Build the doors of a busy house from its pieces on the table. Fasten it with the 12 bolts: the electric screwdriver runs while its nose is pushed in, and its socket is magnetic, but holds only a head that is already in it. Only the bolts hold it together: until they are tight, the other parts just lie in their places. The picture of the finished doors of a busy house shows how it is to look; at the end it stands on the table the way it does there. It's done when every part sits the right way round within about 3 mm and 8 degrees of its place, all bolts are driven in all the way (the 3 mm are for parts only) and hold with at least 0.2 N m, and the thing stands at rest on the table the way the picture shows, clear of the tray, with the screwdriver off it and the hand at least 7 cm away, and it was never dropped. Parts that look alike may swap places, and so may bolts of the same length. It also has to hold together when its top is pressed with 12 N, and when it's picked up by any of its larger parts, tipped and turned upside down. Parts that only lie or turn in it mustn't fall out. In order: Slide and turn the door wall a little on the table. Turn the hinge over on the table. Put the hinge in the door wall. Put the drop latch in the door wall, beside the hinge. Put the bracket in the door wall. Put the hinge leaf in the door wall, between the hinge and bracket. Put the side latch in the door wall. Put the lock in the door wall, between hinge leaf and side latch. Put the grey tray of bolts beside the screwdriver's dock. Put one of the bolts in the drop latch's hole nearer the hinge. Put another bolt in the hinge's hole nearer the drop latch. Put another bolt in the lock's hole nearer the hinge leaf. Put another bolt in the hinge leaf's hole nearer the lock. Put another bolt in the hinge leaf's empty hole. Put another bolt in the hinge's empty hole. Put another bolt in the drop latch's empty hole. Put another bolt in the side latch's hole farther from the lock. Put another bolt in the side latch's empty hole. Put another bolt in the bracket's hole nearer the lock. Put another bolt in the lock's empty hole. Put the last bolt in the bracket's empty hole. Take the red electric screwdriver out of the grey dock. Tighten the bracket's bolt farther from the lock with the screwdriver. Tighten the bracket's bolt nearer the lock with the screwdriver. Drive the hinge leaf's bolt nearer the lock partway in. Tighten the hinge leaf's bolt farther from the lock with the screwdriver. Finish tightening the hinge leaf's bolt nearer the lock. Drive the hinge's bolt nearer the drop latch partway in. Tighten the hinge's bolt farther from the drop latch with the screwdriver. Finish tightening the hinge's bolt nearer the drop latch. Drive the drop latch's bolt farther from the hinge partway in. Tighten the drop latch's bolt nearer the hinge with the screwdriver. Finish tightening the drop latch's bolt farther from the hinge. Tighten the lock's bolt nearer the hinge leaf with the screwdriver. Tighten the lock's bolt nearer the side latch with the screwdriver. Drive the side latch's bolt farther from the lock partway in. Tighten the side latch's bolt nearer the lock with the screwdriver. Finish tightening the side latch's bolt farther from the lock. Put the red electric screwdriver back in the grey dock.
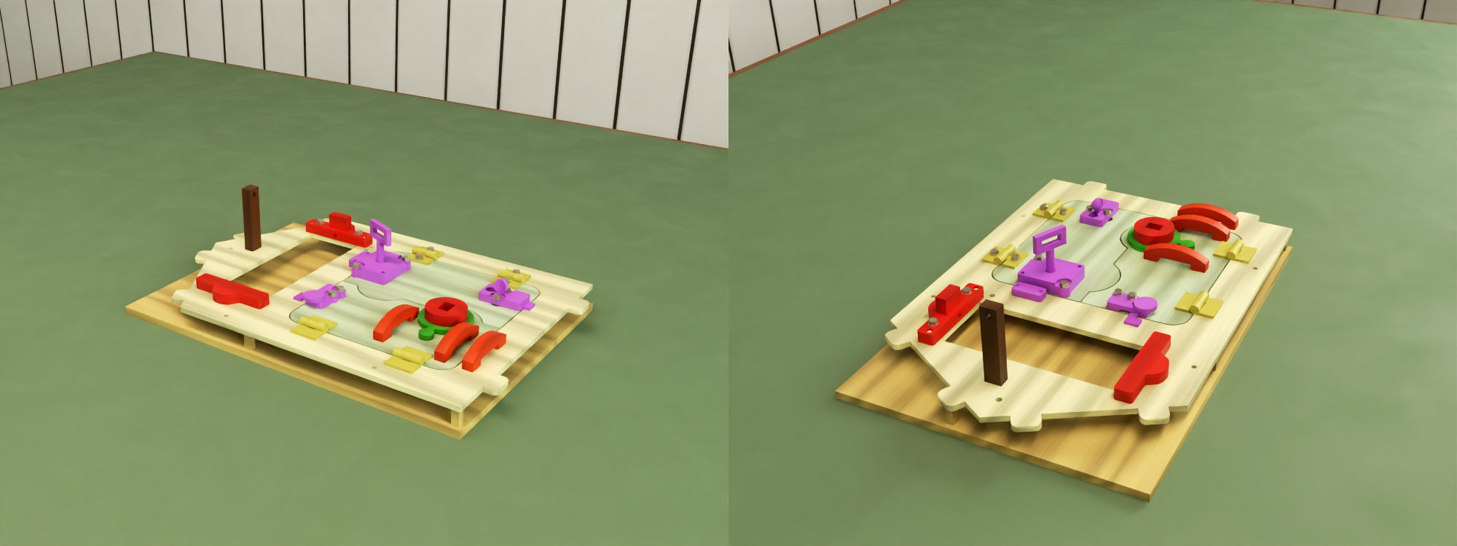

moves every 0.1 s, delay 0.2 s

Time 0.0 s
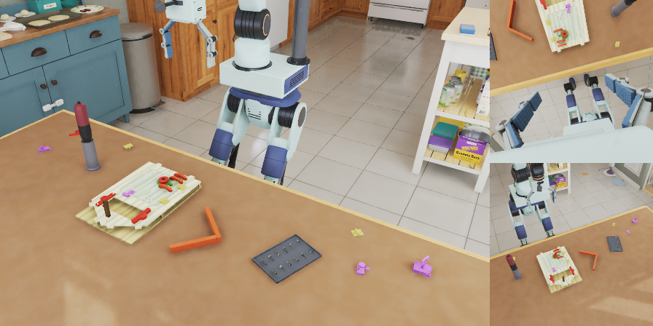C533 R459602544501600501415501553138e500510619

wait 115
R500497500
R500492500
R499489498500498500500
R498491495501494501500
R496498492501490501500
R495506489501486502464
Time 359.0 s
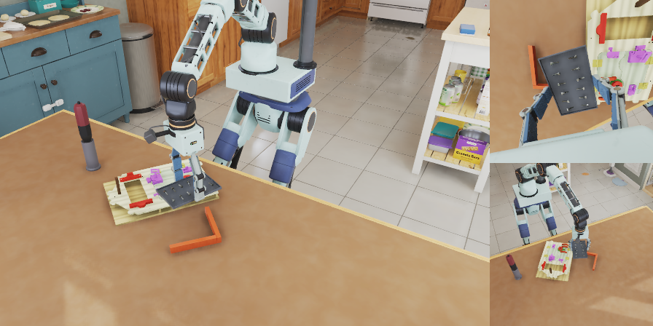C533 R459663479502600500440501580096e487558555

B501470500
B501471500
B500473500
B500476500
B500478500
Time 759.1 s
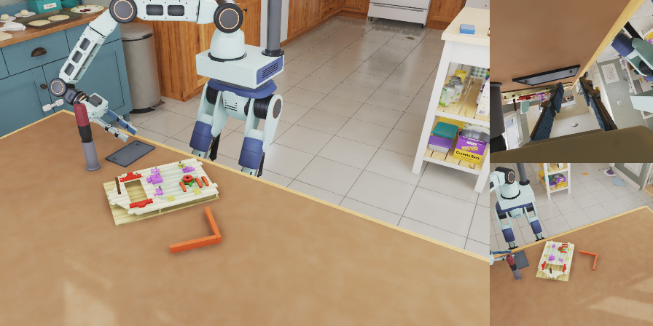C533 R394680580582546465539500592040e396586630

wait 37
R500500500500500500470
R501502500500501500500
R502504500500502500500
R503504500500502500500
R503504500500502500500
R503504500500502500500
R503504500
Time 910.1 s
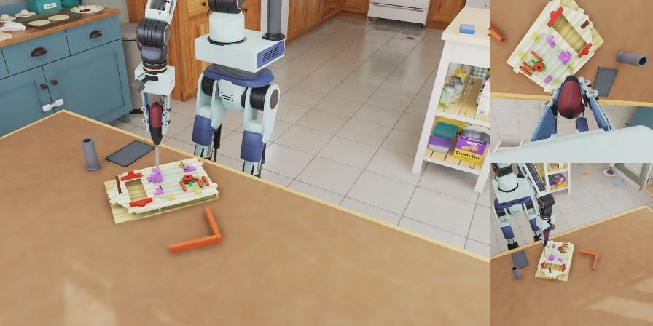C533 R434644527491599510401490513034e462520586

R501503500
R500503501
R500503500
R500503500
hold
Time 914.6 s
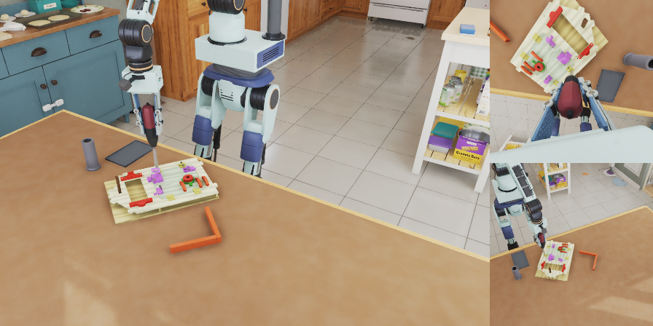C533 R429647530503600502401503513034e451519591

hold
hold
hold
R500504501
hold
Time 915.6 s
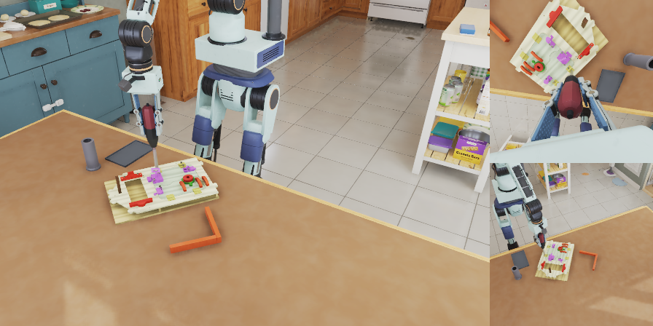C533 R429647530503600502401503513034e451520591

hold
hold
R499504500
hold
R500504501500500500500
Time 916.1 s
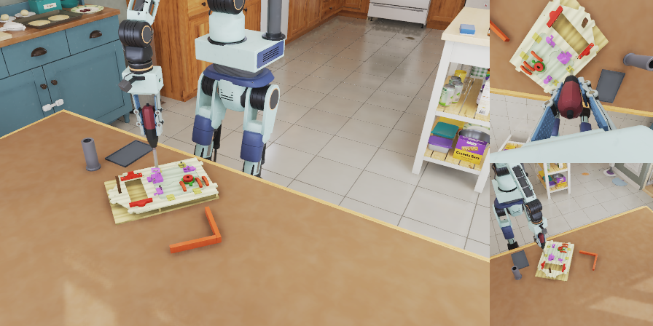C533 R429647530503600502401503513034e451520591

R500504501
hold
hold
hold
hold
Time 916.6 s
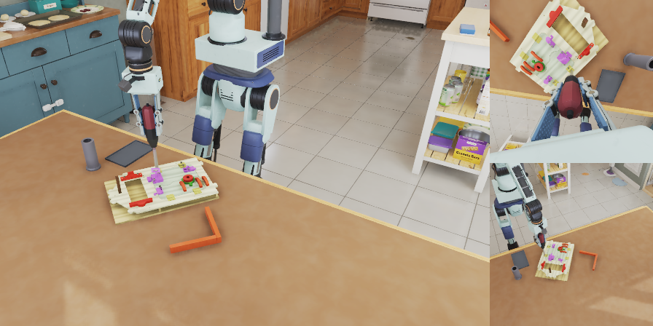C533 R429647530504600502401503513034e451520591

hold
hold
R500490501500498500500
R500468501500495500500
R500465501500495500500
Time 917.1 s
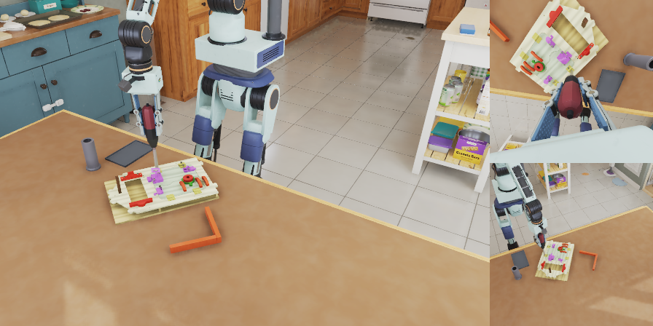C533 R429647530504600502401503513034e451520591

R500479501
R500496500
hold
hold
hold
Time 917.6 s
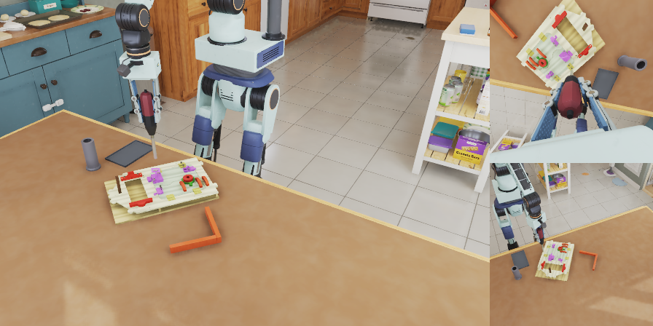C533 R429637530504600502400504508034e452515595

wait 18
R501499499
R502503496500502500500
R503506493500503500500
R503509491500503501500
R503510491500503501500
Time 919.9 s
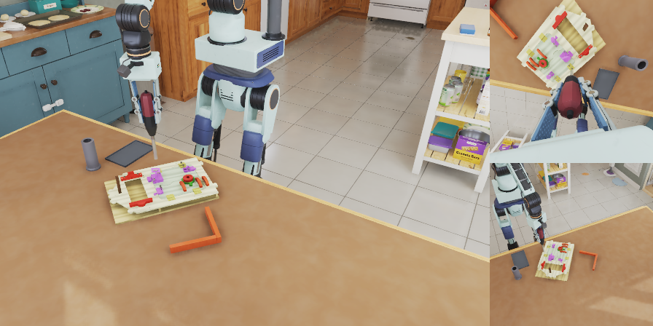C533 R429638529504600502400503509034e452515595

R503509494499502500500
R501507497
R500503499
hold
hold
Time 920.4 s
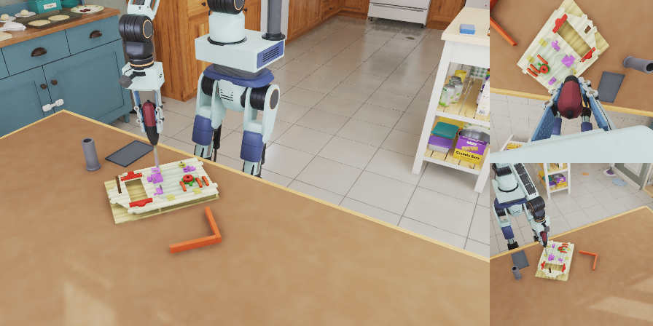C533 R431643526503600501401503513034e452519590

hold
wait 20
R501501501
R501503502
R500504502
R500504501
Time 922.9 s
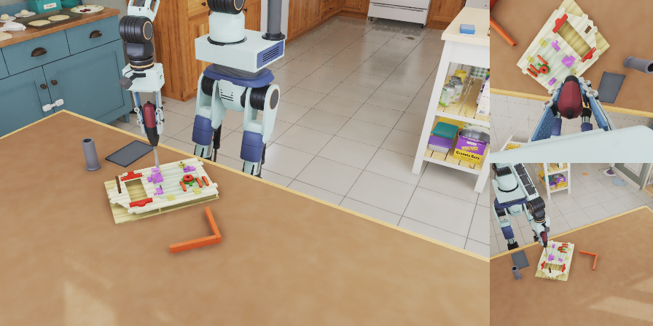C533 R431644526503600501401503513034e452519590

R500504500
R500504500
R500505501
hold
hold
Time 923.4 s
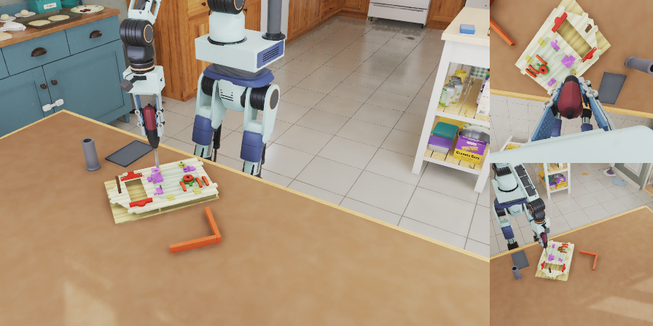C533 R431646526503600501401503513034e452520589

R500502500
R500503500
R500504500
hold
hold
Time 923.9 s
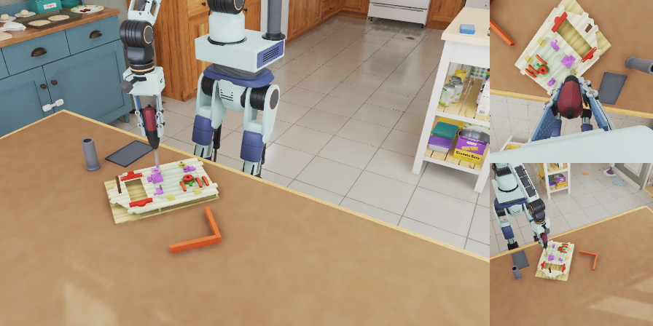C533 R431647526503600501401503513034e452521589

R500503501
R500504501
hold
hold
hold
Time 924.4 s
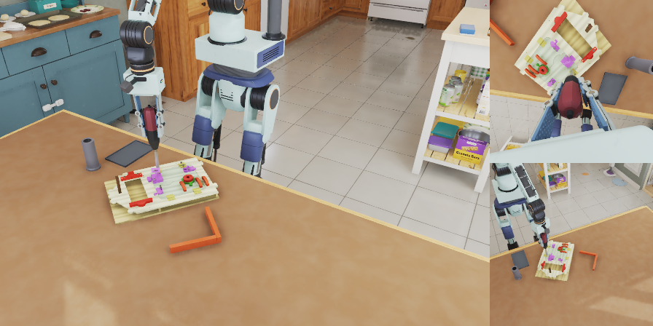C533 R431647526503600501401503513034e452521589

hold
R500504500
hold
hold
hold
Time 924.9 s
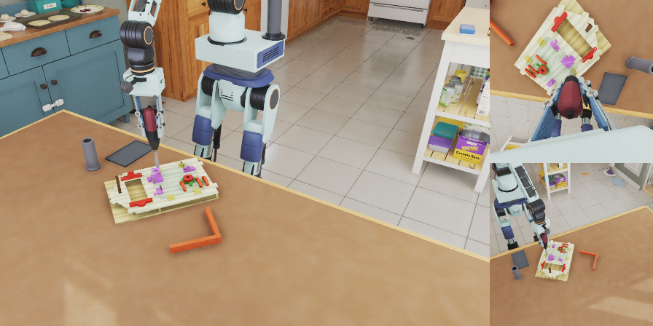C533 R431647526503600501401503513034e452521589

R500504501
hold
hold
hold
hold
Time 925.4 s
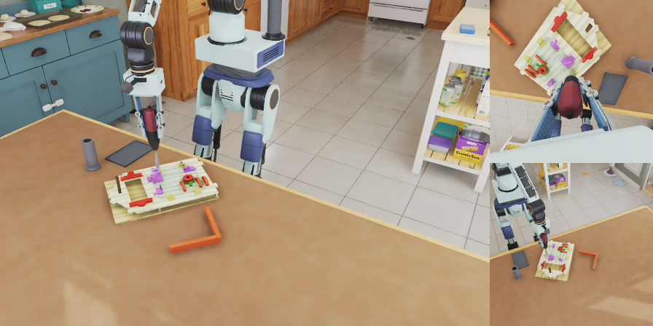C533 R431647526503600501401503513034e452521589

hold
R500504500
hold
hold
hold
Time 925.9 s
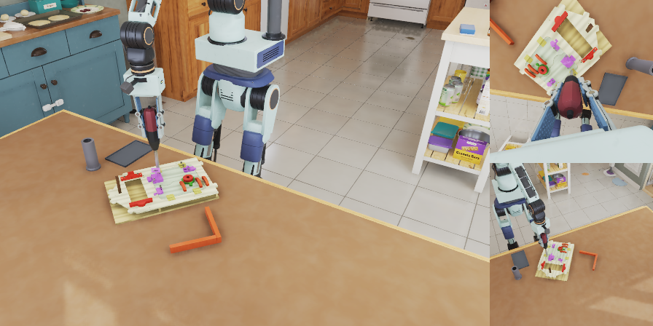C533 R431647526503600501401503513034e452521589

hold
hold
hold
hold
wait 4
R501493500500499500500
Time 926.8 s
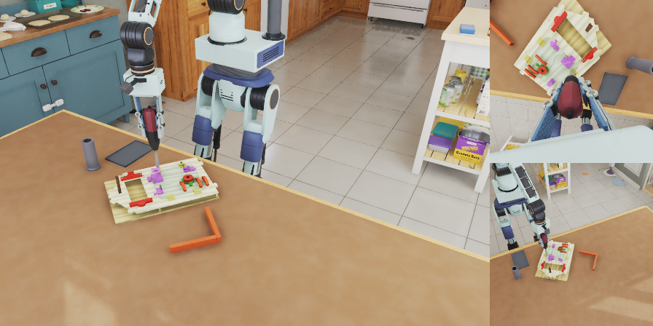C533 R431647526503600501401503513034e452521589

R501471499500496500500
R501462499500495500500
R501473500
hold
hold
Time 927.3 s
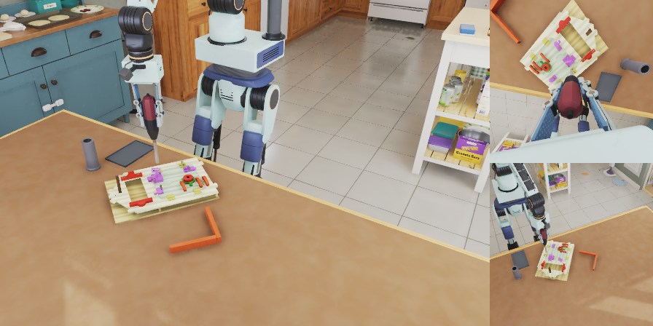C533 R431637526503600501400503508034e453517593

hold
hold
hold
hold
hold
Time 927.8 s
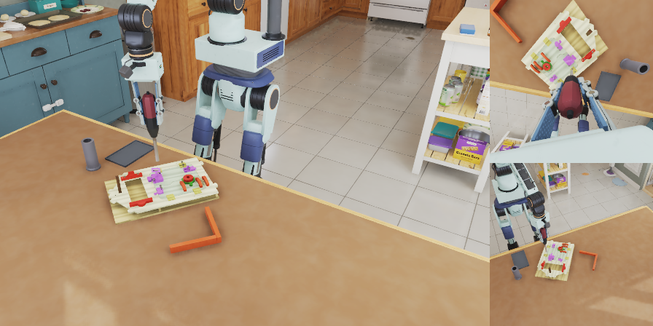C533 R431636526503600502400503508034e453516593

hold
hold
hold
hold
hold
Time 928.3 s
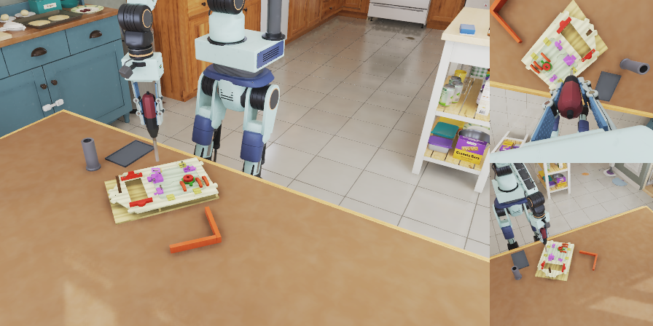C533 R431636526503600502400503508034e453516593

hold
hold
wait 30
R501499500
R504499501501501500500
R508499502502501500500
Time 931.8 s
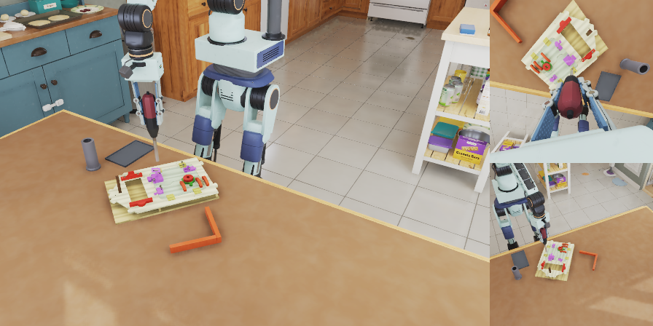C533 R431636526503600502400503508034e454516593

R514499502503501501500
R519500503504501501500
R525502504505502500500
R527504505506502500500
R523506504505502500500
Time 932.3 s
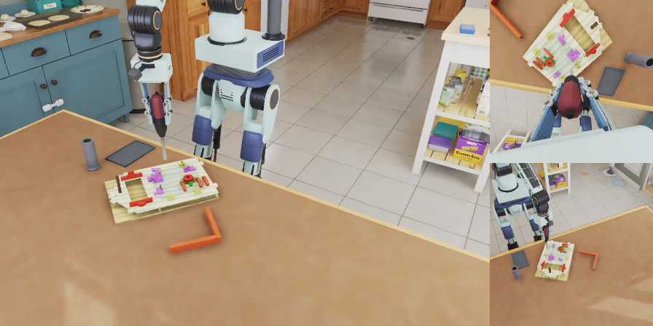C533 R439637527502600507401502510034e457516592

R518507502504501500500
R512508502503501500500
R508508501
R504507501
R501505501
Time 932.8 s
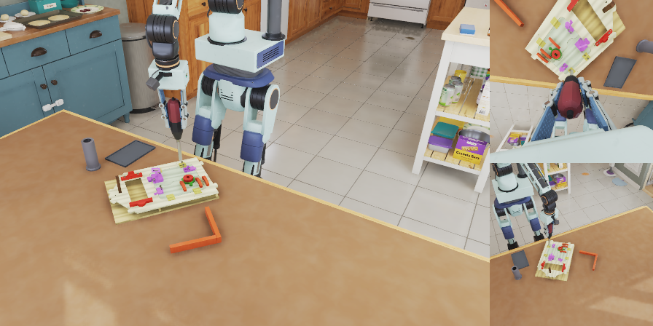C533 R449641528502599515401500513034e462518587

R500503501
R500500500
hold
hold
hold
hold
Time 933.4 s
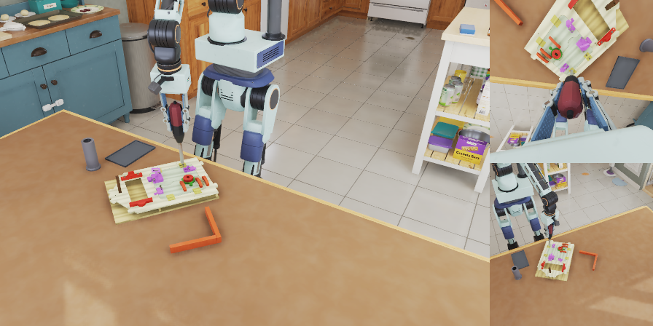C533 R449644529502599515401500513034e462519586

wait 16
R501498500
R501497500
R501496500
R501497500
hold
hold
R500498500
hold
hold
hold
hold
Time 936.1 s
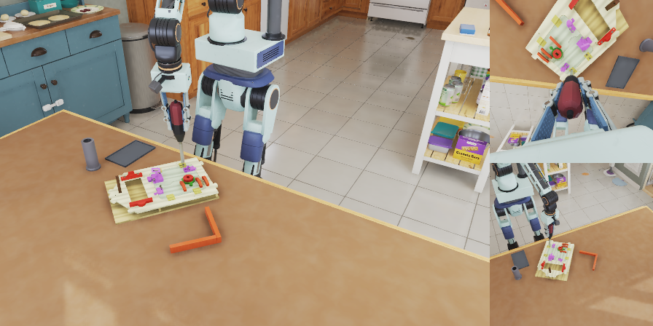C533 R450643529502599515401500513034e462519586

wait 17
R500499500
R500501500
R501502500
R501503500
R500503500
R500503500
R500503500
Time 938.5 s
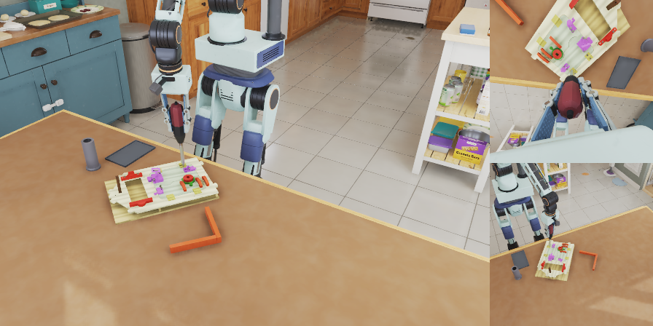C533 R450644528502599515401500513034e462519586

R500503500
R500504500
hold
hold
R500502501
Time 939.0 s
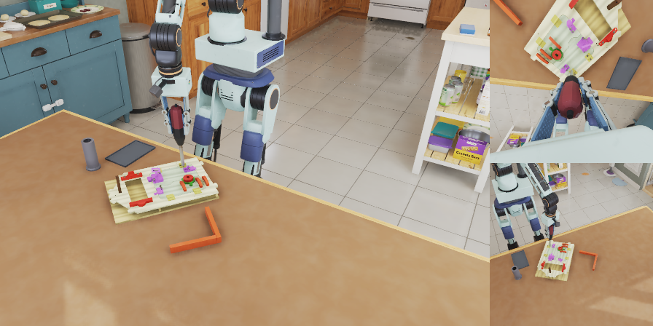C533 R450646528502599515401500513034e462520585

R500503501
hold
hold
R501502502499500500500
R500502505497500500500
